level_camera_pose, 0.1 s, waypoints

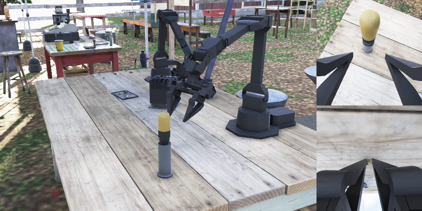R 84 494 1812, -42 88 -22, 46 0 -89, 11. L 53 350 952, -39 85 -36, -69 -1 73, 62. Camera 525, -1 31 95, 100 2 0
R521624703458588478546500411011 L513587488461585464431499573062

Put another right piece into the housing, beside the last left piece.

R520625703458588478545499411011 L513587488461585465431499573062
